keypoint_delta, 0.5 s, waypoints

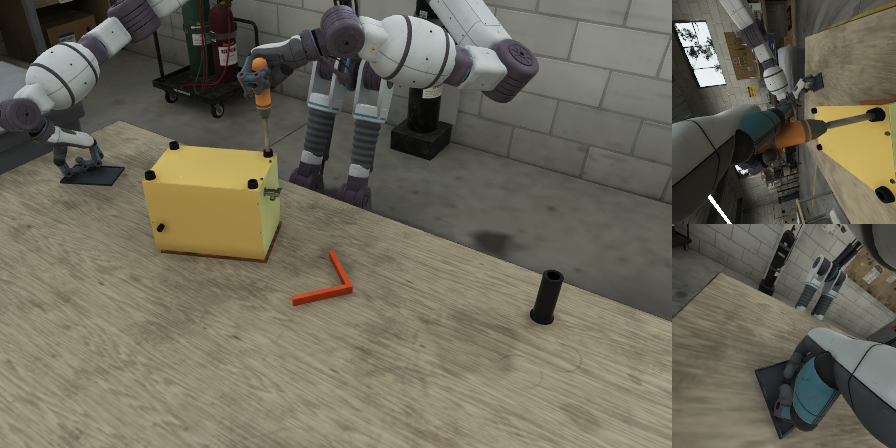R -714 854 1430, 0 100 0, 81 0 59, 2, tips 24 41 133, 27 74 135, 8 54 93. L -199 497 1140, -60 47 -64, 74 3 -67, 0, tips 85 -118 98, 31 -39 87, 7 -40 73. Base. Camera 856, 0 58 81, 100 0 0

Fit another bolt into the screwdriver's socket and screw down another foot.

R500503499504500503496500497t500507500i500493501m500500500 L499505499500499500500499500t499500501i501499494m500494496 B500500500
